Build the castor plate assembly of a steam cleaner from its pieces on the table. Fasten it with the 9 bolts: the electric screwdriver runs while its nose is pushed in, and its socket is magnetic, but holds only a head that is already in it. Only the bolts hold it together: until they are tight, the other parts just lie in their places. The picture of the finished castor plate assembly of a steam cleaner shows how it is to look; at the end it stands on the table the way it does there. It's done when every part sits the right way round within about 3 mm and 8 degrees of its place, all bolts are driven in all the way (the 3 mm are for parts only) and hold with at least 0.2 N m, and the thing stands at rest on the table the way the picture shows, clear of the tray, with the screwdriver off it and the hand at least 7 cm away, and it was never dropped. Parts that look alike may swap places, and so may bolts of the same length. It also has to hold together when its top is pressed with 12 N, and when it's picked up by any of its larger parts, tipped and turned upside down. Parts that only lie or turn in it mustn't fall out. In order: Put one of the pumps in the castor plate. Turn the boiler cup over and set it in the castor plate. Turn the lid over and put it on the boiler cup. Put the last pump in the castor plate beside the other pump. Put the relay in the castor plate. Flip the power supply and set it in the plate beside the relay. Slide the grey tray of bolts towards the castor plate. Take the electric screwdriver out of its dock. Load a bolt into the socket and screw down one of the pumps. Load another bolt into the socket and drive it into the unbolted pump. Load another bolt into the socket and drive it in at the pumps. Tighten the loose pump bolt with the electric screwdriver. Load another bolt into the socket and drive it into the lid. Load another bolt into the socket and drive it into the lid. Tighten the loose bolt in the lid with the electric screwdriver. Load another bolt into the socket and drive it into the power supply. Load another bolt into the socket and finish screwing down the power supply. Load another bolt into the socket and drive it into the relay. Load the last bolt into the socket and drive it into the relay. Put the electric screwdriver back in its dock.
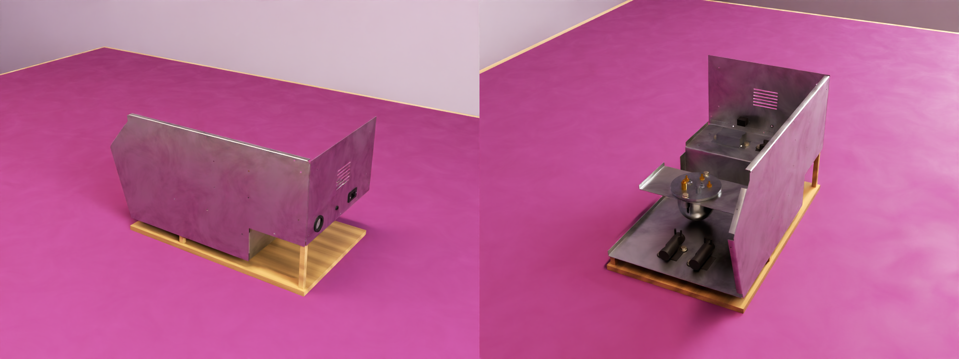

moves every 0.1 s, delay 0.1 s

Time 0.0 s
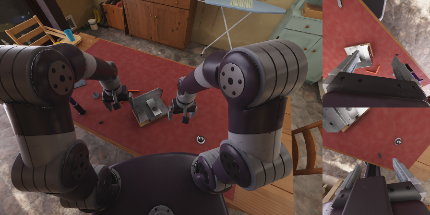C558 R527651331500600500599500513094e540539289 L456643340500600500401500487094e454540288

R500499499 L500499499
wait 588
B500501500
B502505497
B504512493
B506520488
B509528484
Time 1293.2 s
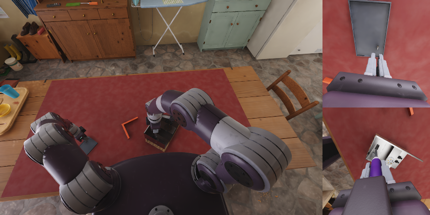C558 R495688332499600500487500599031e524577297 L373735334505600505423501563009e399621304

hold
hold
hold
hold
hold
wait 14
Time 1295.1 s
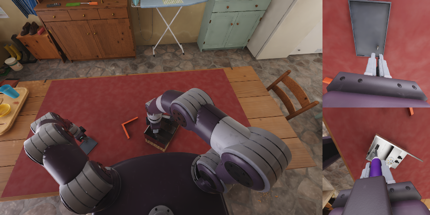C558 R495688332499600500487500599031e524577297 L373735334505600505423501563009e399621304

hold
hold
hold
hold
hold
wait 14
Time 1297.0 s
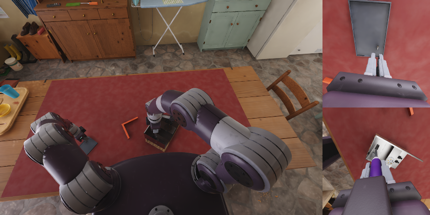C558 R495688332499600500487500599031e524577297 L373735334505600505423501563009e399621304

hold
hold
hold
hold
hold
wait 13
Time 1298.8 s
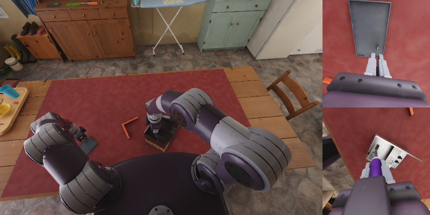C558 R495688332499600500487500599031e524577297 L373735334505600505423501563009e399621304

hold
hold
hold
hold
hold
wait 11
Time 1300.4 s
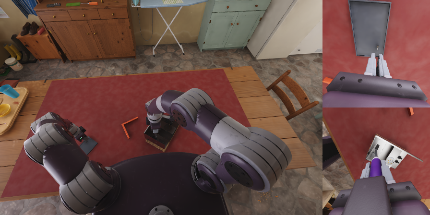C558 R495688332499600500487500599031e524577297 L373735334505600505423501563009e399621304

hold
hold
hold
hold
hold
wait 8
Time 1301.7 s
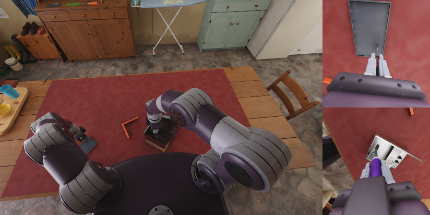C558 R495688332499600500487500599031e524577297 L373735334505600505423501563009e399621304

hold
hold
hold
hold
hold
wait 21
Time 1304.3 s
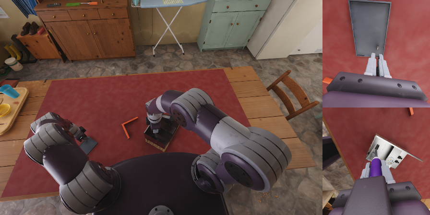C558 R495688332499600500487500599031e524577297 L373735334505600505423501563009e399621304

hold
hold
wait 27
R502499499 L501500499
R502502499 L500503498
R502505499e495502506 L499508497500501501500
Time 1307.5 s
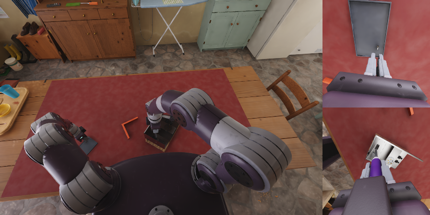C558 R495688332499600500487500599031e523578298 L373736334505600505423501563009e399622304

R502508499 L499513497
R501508499 L500515498
R501507499e494503507 L501514498
R501505499 L501509498
R502504499 L501506498
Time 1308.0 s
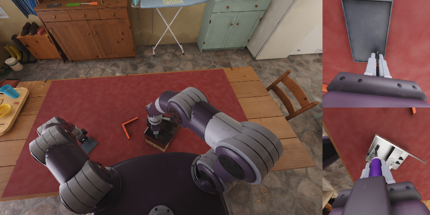C558 R496694332499600500487500599031e521580301 L372744333505600505423500564009e400630303

R502503499e496501505
R501501499
R501500499
R501500499
L501499500500500500497
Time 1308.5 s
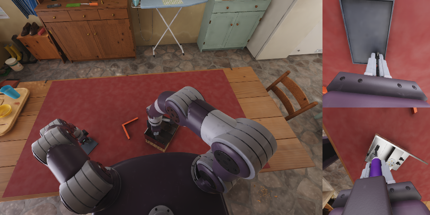C558 R496696332499600500487500599031e520581302 L372746333505600505423500564009e400632303

hold
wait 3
L501499499
L501500499
L501501499
hold
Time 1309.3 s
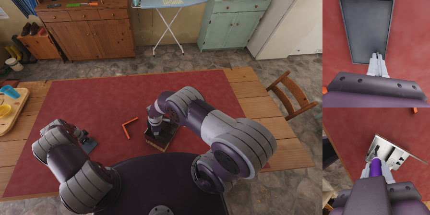C558 R496696332499600500487500599031e520581302 L372746333505600505423500564003e400632303

hold
hold
L501500499500500500495
hold
hold
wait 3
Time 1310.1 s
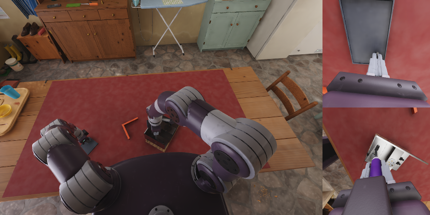C558 R495696332499600500487500599031e520581302 L372746333505600505423500564002e400632303

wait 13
R501499499
R500500499e496499504
hold
R500500498
R502500498
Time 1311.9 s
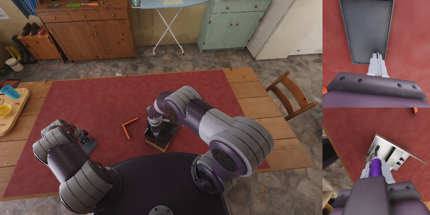C558 R495698332499600500487500599031e519582303 L372747333505600505423500564002e400633303

hold
hold
R502499500
R502499501
R501499501
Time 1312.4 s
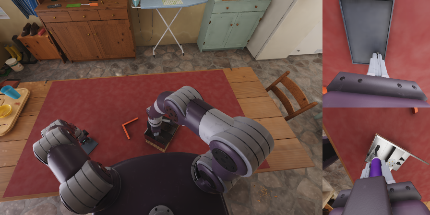C558 R496698332499600500488500599031e519582303 L372747333505600505423500564002e400633303

R499499501
hold
R500499499
R501500498
R501500497
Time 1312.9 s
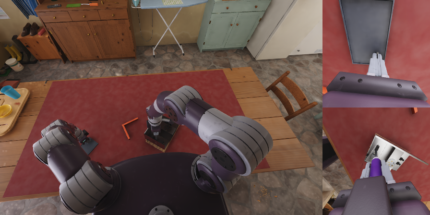C558 R495698333499600500487500599031e519582303 L372747333505600505423500564002e400633303

R502500497
R503500499
hold
hold
R500499500
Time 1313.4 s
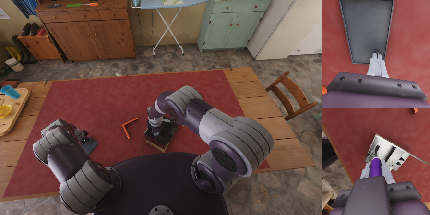C558 R496698332499600500488500599031e519582303 L372747333505600505423500564002e400633303

R499499500
R498499500
R499500499
R500500498
R501500497
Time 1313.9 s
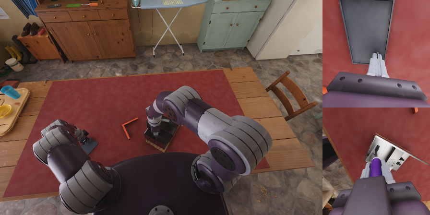C558 R495698332500600500487500599031e518582303 L372747333505600505423500564002e400633303

R502501498
R502502500
R501503500
hold
hold
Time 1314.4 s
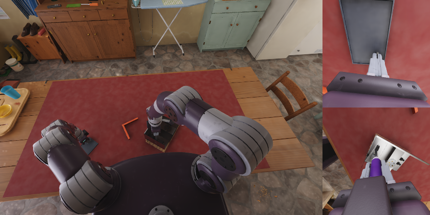C558 R495698332500600500488500599031e519582303 L372747334505600505423500564002e400633303

R501501499
hold
hold
hold
R501502499
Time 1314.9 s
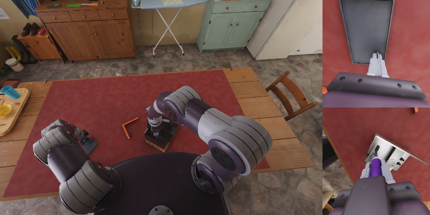C558 R495698332500600500488500599031e519582304 L372747334505600505423500564002e400634303

hold
hold
R502502499
R502503499
hold
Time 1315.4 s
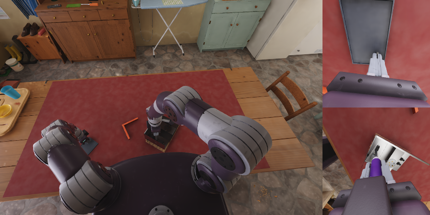C558 R495699332499600500487500599031e519582304 L372747334505600505423500564002e400634303

hold
hold
R502503499
hold
R501503499
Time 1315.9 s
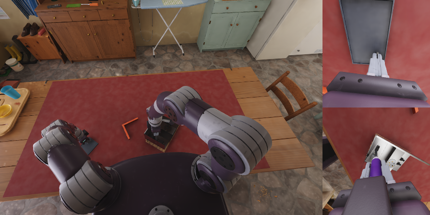C558 R495699333499600500487500599031e519583304 L372747334505600505423500564002e400633303

R501503499
R501503499
hold
hold
R502503499
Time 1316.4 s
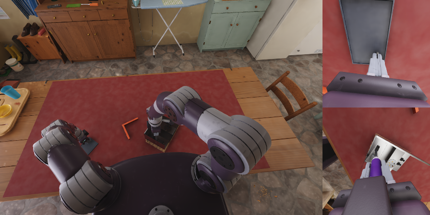C558 R495699333499600500487500599031e518583304 L372747334505600505423500564002e400633303

hold
R502503499
hold
hold
R501503499
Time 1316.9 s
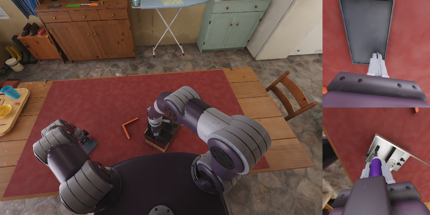C558 R496699333499600500488500599031e519583304 L372747334505600505423500564002e400633303

hold
hold
hold
hold
R501503499
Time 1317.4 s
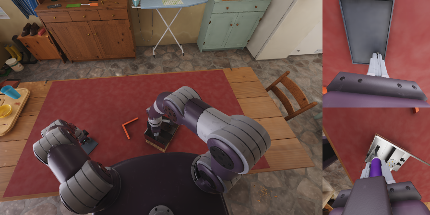C558 R495699333499600500487500599031e518583304 L372747334505600505423500564002e400633303

hold
hold
hold
hold
hold
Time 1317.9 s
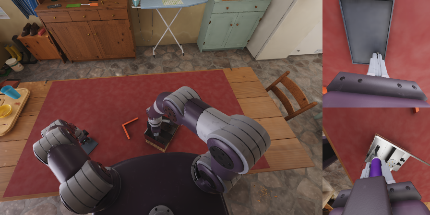C558 R495700333499600500487500599031e518583304 L372747334505600505423500564002e400633303

hold
hold
hold
hold
hold
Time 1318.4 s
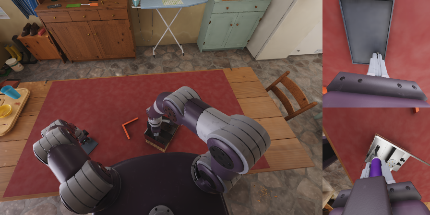C558 R495700333499600500487500599031e518583304 L372747334505600505423500564002e400633303

hold
hold
hold
hold
hold
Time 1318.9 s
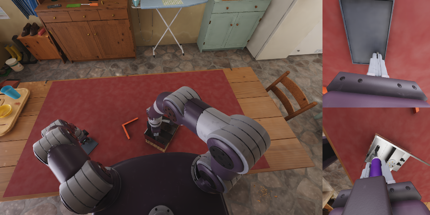C558 R495700332499600500487500599031e518583304 L372747334505600505423500564002e400633303

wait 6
R502501499
R502498499500499500500
R502496499500498500500
R502497499
R501497499500498500500
hold
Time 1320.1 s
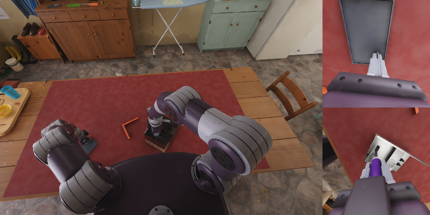C558 R496699332499600500485500599031e519582303 L372747333505600505423500564002e400633303

R501496499500499499500
hold
R501497500500499500500
R501499500
hold
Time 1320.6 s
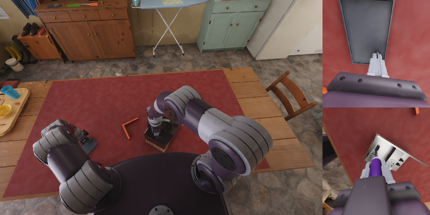C558 R496698332499600500483500599031e519582303 L372747333505600505423500564002e400633303

R501499499
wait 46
R501498499 L501499499
R501495499 L501495498500499500500
R501491499 L502490498500496499500
R501485499 L504485498499491497500
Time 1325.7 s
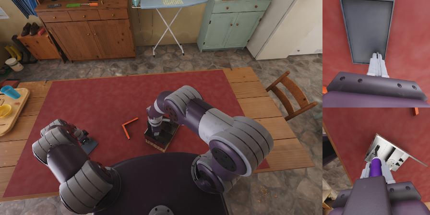C558 R496697332499600500483500599031e520581303 L372746333505600505422500562002e400631303

R502478498 L507483498499484495500
R502469498 L510483500498476493500
R501461498 L512484501498470491500
R499455499 L513486502497466490500
R498454500499501500500e507472489 L514487501496464489500
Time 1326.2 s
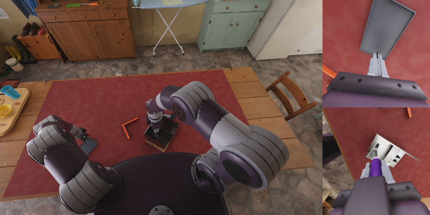C558 R496680332499600500483500599031e524570297 L377738333515599506403513522002e398624303

R496456502498505501500e505472495 L514487502495463488500
R494464504497509502500 L514488501494464488500
R490476505496515503500 L516489501493464488500
R486486505495519505500 L518488501492464488500
R483493505494523506500 L522487502491464488500
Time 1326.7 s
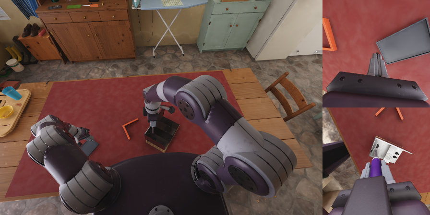C558 R491668334494600495503505600031e525564296 L385735335530595510416531456002e397623303

R482497506494525507500 L528488501490465487500
R482498506494526507500 L536490501489465487500
R481497506494527508500 L542492502488466486500
R481497506494527508500 L545492504486466486500
R482497507493526507500 L546491505485466486500
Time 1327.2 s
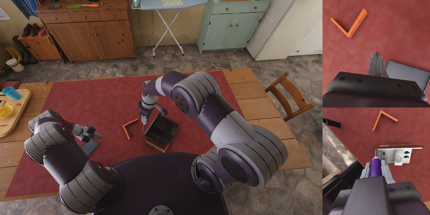C558 R481667337478597490546519587031e524566301 L403731336544589513467530410002e400618306

R482497507492526506500 L548491505484467485500
R481498507491526506500 L547491505485469485500
R481498507489525506500 L542493505486473487500
R481498507487524506500 L534494504488478490500
R482498507486524505500 L524497502492485493500
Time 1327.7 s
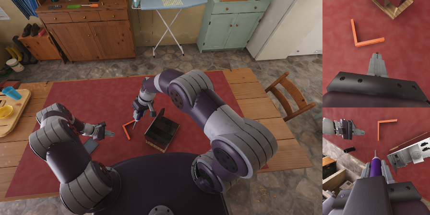C558 R470667341463592485576539553031e521570306 L424728339556582516522505402002e406615312

R482498508486524505500 L516498501496491495500
R482497507486524505500
R482497507486524505500
R482498506486523505500 L501499499500500500500
R483502506487521505500
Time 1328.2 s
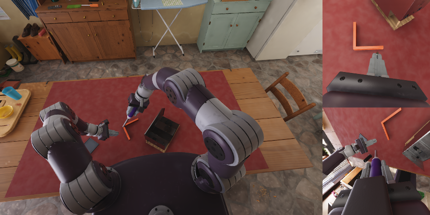C558 R460666346449584481585553506031e519574312 L428727340558580518530500405002e407615312

R486511505489518504500
R490521504492515503500
R495532501495510502500
R499539499497505501500
R501539498499502501500
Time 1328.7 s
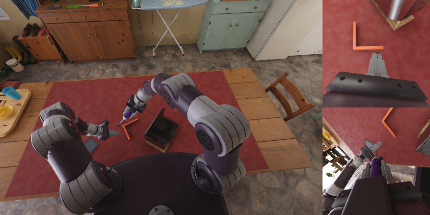C558 R455679347441579481581555480031e516585317 L428727340558580518530500405002e407615312

R501535499
R502524499
R502514499
R502506499
hold
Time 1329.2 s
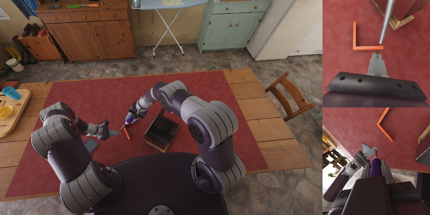C558 R455691347441579482580556479031e514594319 L428727339558580518530500404002e407615312

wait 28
R501499499
R500501498
R498504498
R497508497
R496509497
